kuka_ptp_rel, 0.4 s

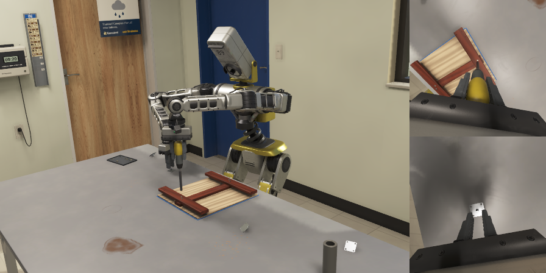R joints 75 65 -97 124 -107 77 -38, 337 -249 789, -1 0 -100, 99 16 -1, 20. L joints 103 6 -103 43 -74 92 70, 591 89 978, 1 1 -100, 57 -82 0, 34. Torso joints 354. Base. Camera 1685 1253 1529, -70 -65 -29, -67 74 -5

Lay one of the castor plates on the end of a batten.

R: PTP_REL {A1 -1.56, A2 -0.09, A3 -0.74, A4 -0.43, A5 -2.07, A6 -1.72, A7 0.24}
R: GRIP(22.8)
L: PTP_REL {A1 0.02, A2 0.02, A3 0.00, A4 0.07, A5 0.00, A6 -0.01, A7 0.05}
L: GRIP(24.5)
